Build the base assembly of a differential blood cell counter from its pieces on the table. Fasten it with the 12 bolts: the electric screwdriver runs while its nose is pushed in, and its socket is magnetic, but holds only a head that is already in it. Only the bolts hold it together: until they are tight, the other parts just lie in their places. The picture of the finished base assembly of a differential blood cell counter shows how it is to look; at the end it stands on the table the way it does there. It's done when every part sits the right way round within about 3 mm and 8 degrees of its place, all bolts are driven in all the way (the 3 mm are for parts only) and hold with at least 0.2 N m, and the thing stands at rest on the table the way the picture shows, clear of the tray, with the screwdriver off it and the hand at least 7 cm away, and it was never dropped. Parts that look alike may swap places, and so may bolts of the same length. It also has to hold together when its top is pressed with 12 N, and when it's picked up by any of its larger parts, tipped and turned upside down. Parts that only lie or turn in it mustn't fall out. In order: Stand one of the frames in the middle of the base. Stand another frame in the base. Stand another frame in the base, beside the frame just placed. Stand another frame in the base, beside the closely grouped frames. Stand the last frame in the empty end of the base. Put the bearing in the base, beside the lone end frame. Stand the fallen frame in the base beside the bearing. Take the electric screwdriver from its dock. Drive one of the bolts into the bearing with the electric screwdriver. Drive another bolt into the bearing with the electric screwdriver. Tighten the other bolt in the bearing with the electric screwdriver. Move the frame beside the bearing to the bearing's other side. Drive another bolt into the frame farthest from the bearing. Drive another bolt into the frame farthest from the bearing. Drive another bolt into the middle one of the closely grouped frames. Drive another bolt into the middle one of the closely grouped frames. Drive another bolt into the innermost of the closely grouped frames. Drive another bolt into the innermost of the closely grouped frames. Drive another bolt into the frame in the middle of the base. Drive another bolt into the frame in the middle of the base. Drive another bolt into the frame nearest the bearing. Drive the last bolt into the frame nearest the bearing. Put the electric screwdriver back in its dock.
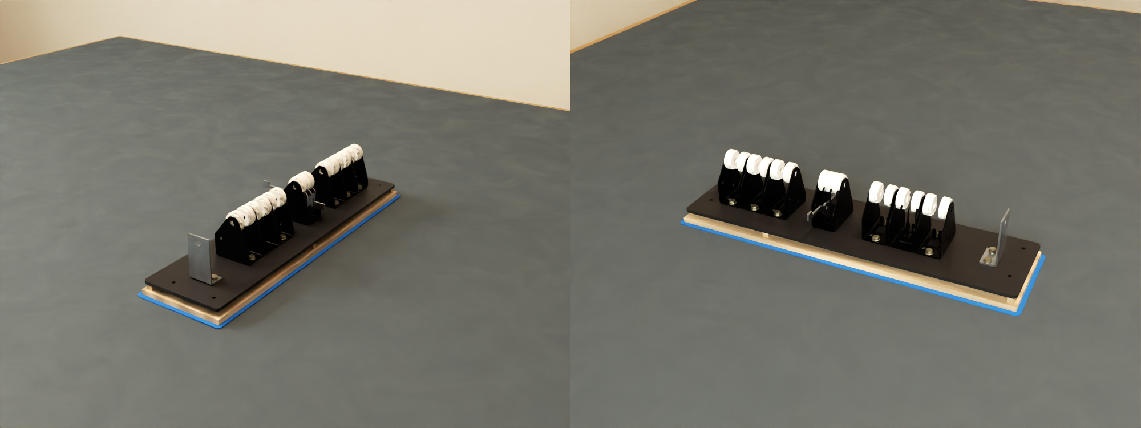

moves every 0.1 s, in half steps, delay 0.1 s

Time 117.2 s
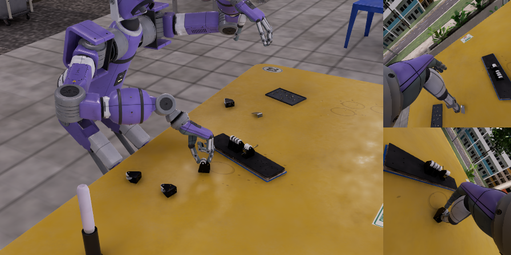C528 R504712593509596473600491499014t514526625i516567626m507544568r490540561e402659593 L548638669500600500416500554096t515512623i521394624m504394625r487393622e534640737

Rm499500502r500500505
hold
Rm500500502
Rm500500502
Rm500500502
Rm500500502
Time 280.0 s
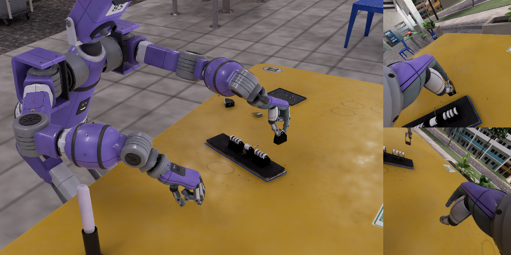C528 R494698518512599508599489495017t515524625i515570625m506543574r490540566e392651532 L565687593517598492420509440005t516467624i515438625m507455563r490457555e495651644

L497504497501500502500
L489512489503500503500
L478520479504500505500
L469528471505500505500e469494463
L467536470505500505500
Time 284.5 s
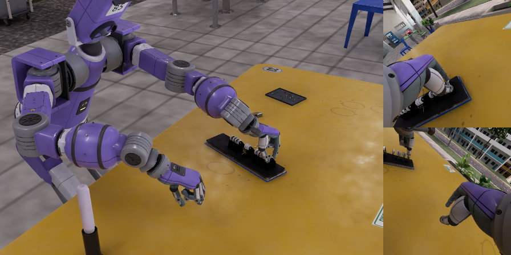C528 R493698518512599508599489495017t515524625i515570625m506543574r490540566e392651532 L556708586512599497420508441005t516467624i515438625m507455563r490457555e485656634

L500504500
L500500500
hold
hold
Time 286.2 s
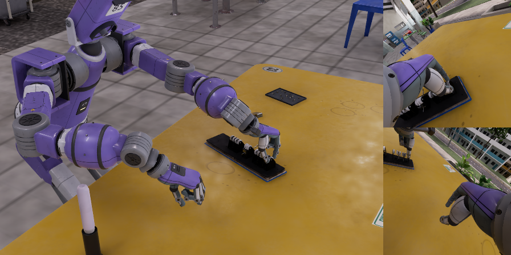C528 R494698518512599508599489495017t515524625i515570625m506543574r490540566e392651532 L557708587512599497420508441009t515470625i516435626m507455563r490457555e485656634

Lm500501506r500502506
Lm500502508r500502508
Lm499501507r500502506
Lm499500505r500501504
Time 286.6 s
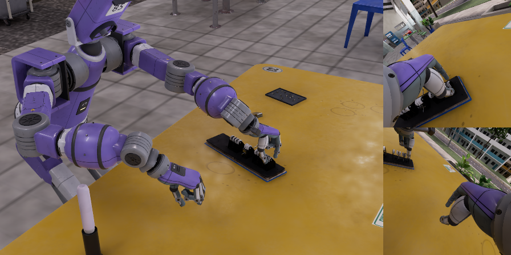C528 R494698518512599508599489495017t515524625i515570625m506543574r490540566e392651532 L557708587512599497420508441016t515475625i516431626m507457571r490459563e485656634

Lr500500502
Lm500500502r500500502
hold
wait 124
L498488501
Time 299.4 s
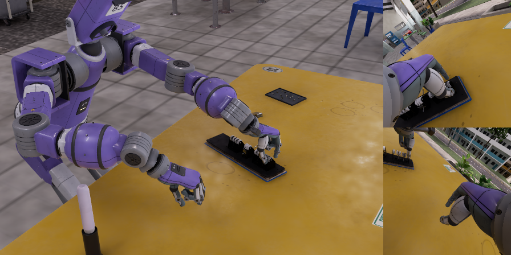C528 R493698518512599508599489495017t515524625i515570625m506543574r490540566e392651532 L557708587512599497420508441016t515476625i516431626m506457574r490460566e485656634

L498472501
L498462509502506499500
L495462518502514499500
L493466529503518497500
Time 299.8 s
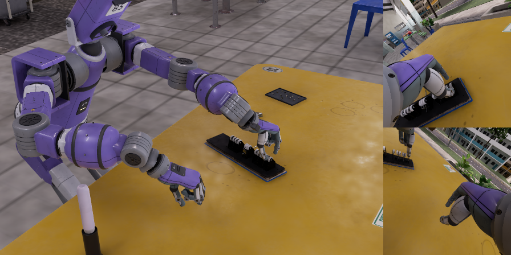C528 R493698518512599508599489494017t515524625i515570625m506543574r490540566e392651532 L556702587512599497418509443017t515476625i516431626m506457574r490460566e493654642

L491474536503522495500
L488488547507532494500
L486500562509542493500
L483504575510550491500e547504639
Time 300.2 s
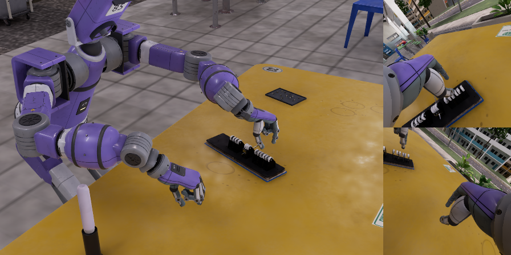C528 R493698518512599508599489494017t515524625i515570625m506543574r490540566e392652532 L554698597517598498408515465017t515476625i516431626m506457574r490460566e504656663

L481504582509556489500
L480504586511560489500
L480502586512560490500
L481504588512560490500e489490646
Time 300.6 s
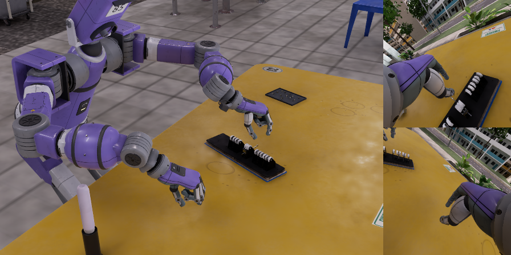C528 R494698518512599508599489495017t515524625i515570625m506543574r490540566e392652532 L551698612524597497403524500017t515476625i516431626m506457574r490460566e509655693

L481504588511560489500
L483506588511560489500
L482508586511560489500
L484502585509560489500
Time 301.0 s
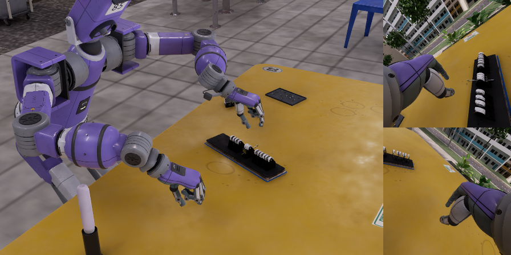C528 R494698518512599508599489495017t515524625i515570625m506543574r490540566e392651532 L547699630530595493414530542017t515476625i516431626m506457574r490460566e502653722

L483504588509560489500
L483506588512562490500
L482508586512560490500
L488504576507554490500
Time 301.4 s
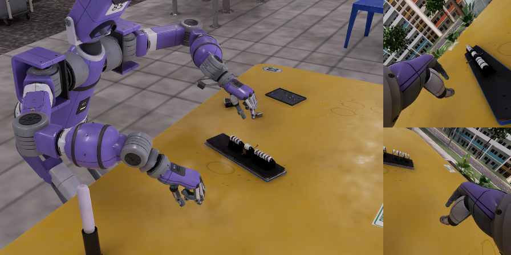C528 R493698518512599508599489495017t515524625i515570625m506543574r490540566e392651532 L543700648534593487443531576017t515476625i516431626m506457574r490460566e487650745

L491502565506544490500
L493502558506538492500i499500500
L494502554507536494500
L492502554507538494500
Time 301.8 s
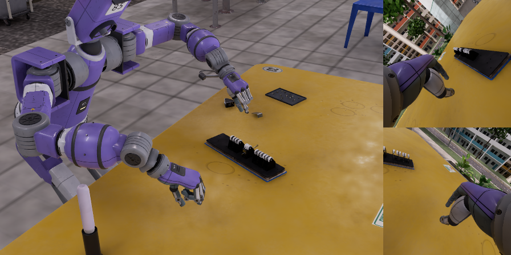C528 R493698518512599508599489495017t515524625i515570625m506543574r490540566e392651532 L541700662535592481474529592017t515476625i515431626m506457574r490460566e478648753

L490500555506538492500e469504521
L487502560506540492500
L486502568509550489500
L485500579509558489500
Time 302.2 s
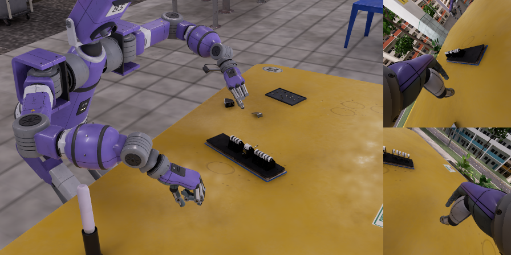C528 R493698518512599508599489494017t515524625i515570625m506543574r490540566e392652531 L539701673535591476499526597017t515476625i515431626m506457574r490460566e471649757

L482502584509560489500
L483502588511562489500
L482504586511560489500
L482504586511560489500
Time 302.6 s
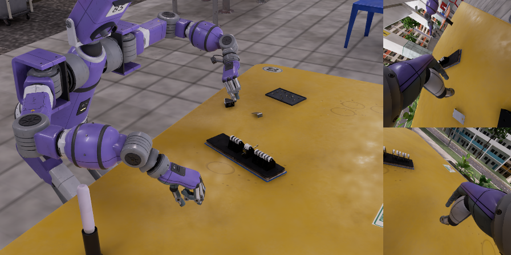C528 R493698518512599508599489494017t515524625i515570625m506543574r490540566e392652532 L536701689531589468541517590017t515476625i515431626m506457574r490460566e470649758

L483504588513562488500
L486506583513560488500
L488506582514558490500
L487508572512552492500
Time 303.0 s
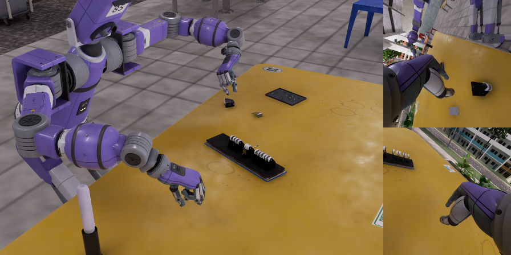C528 R493698518512599508599489494017t515524625i515570625m506543574r490540566e392652531 L532701707525589462576506565017t515476625i515431626m506457574r490460566e472649757

L489516551511534495500
L493522529507518496500
L497518513504508499500
hold
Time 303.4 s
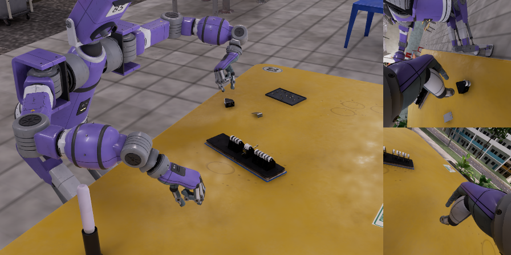C528 R493698518512599508599489494017t515524625i515570625m506543574r490540566e392652531 L530704716521590462588500548017t515476625i515431626m506457574r490460566e474649756

hold
hold
hold
hold
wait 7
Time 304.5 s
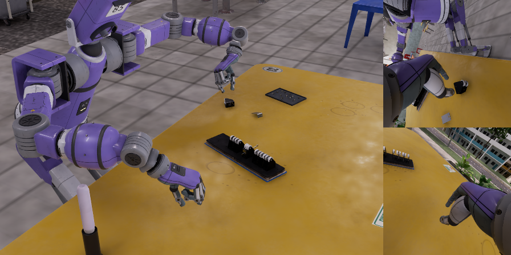C528 R494698518512599508599489495017t515524625i515570625m506543574r490540566e392652532 L530705716520590462588500547017t515476625i515431626m506457574r490460566e474649756

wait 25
L499510502
L496524507
L493538512502500501500
L494544514
L496542509
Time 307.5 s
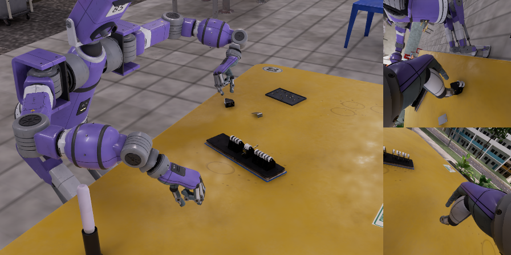C528 R493698518512599508599489495017t515524625i515570625m506543574r490540566e392652532 L529710718520591463588500547017t515476625i515431626m506457574r490460566e474649756

L499530502
L499520496
L501516496
L501512498
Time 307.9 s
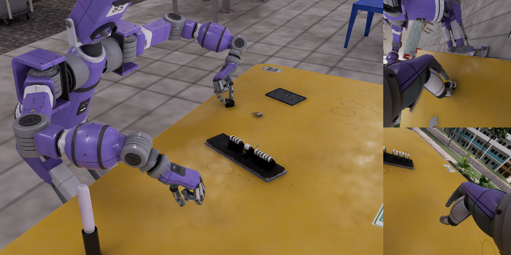C528 R493698518512599508599489495017t515524625i515570625m506543574r490540566e392652532 L529716718520591463588500547017t515476625i515431626m506457574r490460566e475650755

hold
L500500500
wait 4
Lt500497500i500502500
Lt499494500i500506500
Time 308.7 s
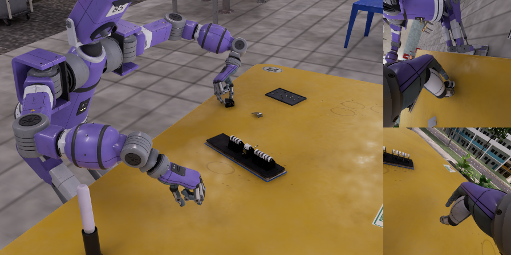C528 R493698518512599508599489495017t515524625i515570625m506543574r490540566e392652532 L529717718520591463588500547015t515474625i515432626m506457574r490460566e475650755

Lt499494500
Lt500494500i501507500
Lt501494500i501507500
Lt500494500i500506500
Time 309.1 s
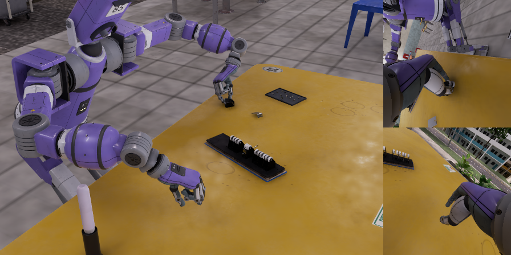C528 R493698518512599508599489495017t515524625i515570625m506543574r490540566e392652532 L529717718520591463588500547006t515469625i516438626m506457574r490460566e475650755

Lt500496499i500504499
Lt500492497i501508497m500500498r500500498
Lt501491496i502510496m500500497r500500497
Lt501488497i502511497m500500497r500500497
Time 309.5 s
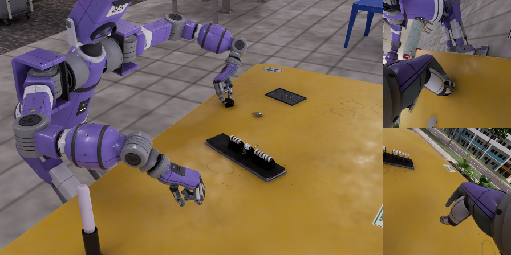C528 R494698518512599508599489495017t515524625i515570625m506543574r490540566e392652532 L529717718520591463588500547003t515467624i516441625m506457572r490460564e475650755

Lm500500497r500500497
Lm500500497r500500497
Lt501491497m500500497r500500497
Lm500500497r500500497
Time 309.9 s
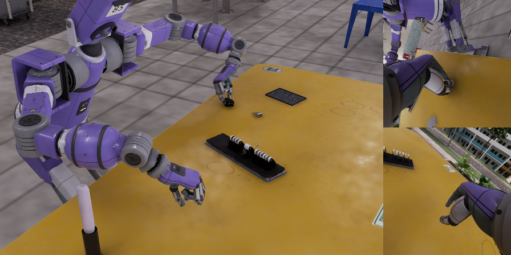C528 R493698518512599508599489495017t515524625i515570625m506543574r490540566e392652532 L529717718520591463588500547002t515466624i516441626m506456568r490460560e475650755

Lm500500497r500499497
Lm500500497r500499497
Lm500500497
Lt501495499i501505499m500500499
Lt500499500i500501500m500500502r500501501
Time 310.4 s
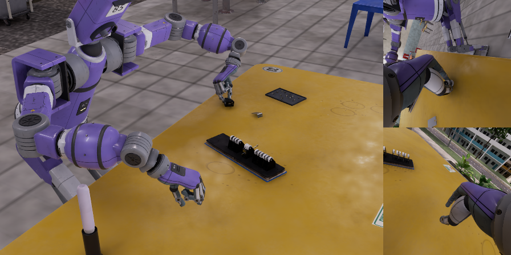C528 R493698518512599508599489495017t515524625i515570625m506543574r490540566e392652532 L529717718520591463588500547003t515466624i516441626m506456565r490459557e475650755

Lt500501500i500499500m500500502
Lt500501500i500499500
Lt500502500i500498500r500500501
Lt500503500i499498500
Lt500508500i499491499m500500502r500500503
